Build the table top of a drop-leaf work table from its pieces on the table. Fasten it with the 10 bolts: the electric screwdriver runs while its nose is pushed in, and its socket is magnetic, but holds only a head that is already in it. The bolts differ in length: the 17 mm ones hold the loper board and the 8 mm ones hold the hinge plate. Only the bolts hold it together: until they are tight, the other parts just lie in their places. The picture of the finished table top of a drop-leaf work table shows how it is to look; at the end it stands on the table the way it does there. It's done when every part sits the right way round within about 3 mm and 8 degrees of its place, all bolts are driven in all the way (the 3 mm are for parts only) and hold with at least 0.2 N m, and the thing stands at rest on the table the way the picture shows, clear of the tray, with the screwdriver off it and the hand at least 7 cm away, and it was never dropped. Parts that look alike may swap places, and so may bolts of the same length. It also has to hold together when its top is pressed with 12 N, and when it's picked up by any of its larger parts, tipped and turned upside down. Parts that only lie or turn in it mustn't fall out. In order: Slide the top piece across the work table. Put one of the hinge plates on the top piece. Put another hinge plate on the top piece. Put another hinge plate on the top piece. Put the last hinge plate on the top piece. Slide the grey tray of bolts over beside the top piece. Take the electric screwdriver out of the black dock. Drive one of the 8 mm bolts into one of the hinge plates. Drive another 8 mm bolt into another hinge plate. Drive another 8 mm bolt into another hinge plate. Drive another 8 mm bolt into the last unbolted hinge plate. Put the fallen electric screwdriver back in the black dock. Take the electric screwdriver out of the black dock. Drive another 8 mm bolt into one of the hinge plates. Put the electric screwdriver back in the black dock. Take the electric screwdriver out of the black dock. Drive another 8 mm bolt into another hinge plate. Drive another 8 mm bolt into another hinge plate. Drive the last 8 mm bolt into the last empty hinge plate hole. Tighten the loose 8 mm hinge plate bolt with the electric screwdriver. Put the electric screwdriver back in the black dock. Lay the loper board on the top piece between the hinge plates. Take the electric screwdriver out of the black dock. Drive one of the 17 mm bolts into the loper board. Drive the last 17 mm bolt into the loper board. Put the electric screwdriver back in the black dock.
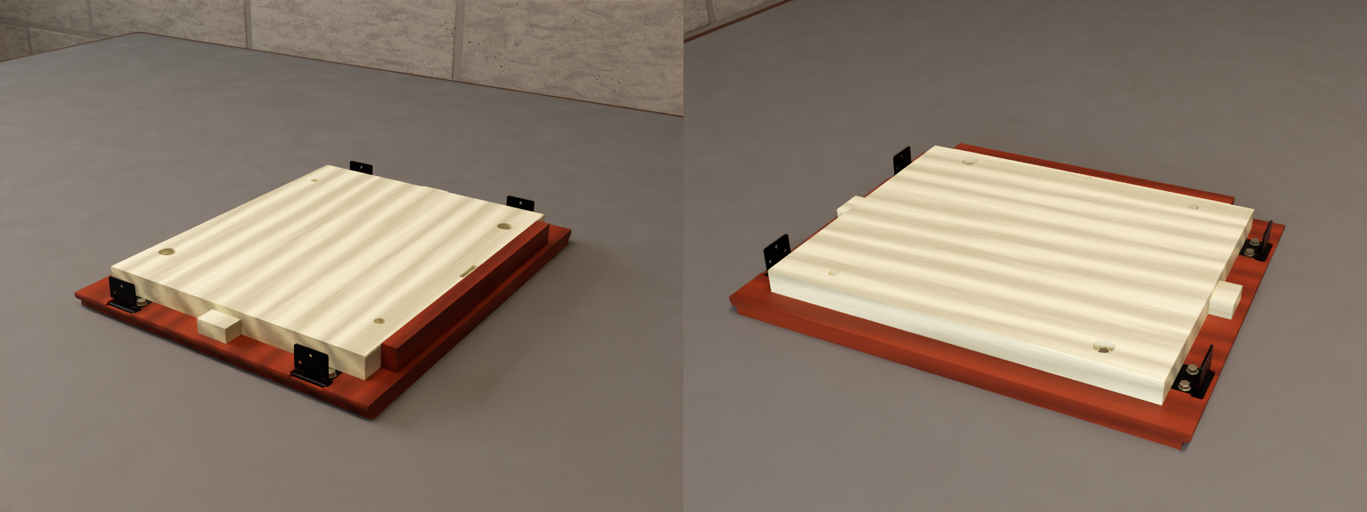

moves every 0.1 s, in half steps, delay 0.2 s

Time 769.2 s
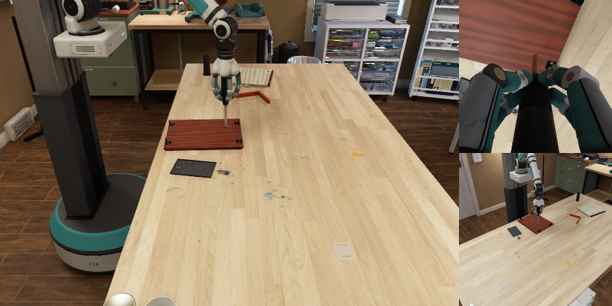C531 R496641585499600501584502446026t500481647i518495647m512517646r487518647l480494646e420519617

R520496562503434500500t498524485
R523496562503434500500t498524485
R524498561502438499500t498524485
R524504561502444499500t498524485
R518512548501464502500t498524485
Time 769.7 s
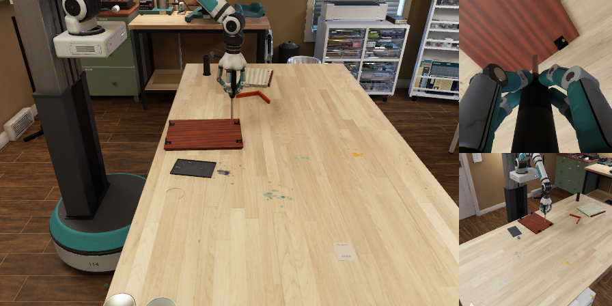C531 R503641603497600501600503506026t500481647i518495647m512517646r487518647l480494646e424520625

R511520530501486502500t498524485
R503520513t498524485
R498514504t498524485
R497506500499500498500t498524485
Rt498524485
